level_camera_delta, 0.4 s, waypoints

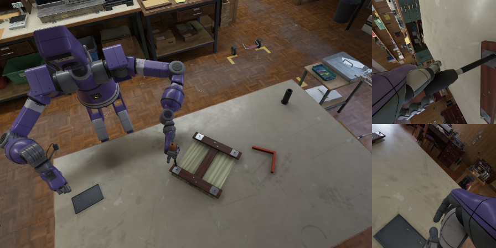R -598 946 383, -1 100 0, 67 1 -74, 4, tips 17 33 107, 18 61 108, 7 44 74, -10 40 66. L -69 936 513, 74 36 -57, 64 -10 77, 0, tips 65 -96 79, 21 -30 72, 5 -26 64, -11 -25 57. Base. Camera 1119, -4 79 61, 100 5 0

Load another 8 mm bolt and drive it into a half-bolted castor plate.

R500500500500500500501t500500500i500500500m500500500r500500500 L500504500500500500500t499499501i500500497m500497496r499497496 B500500500
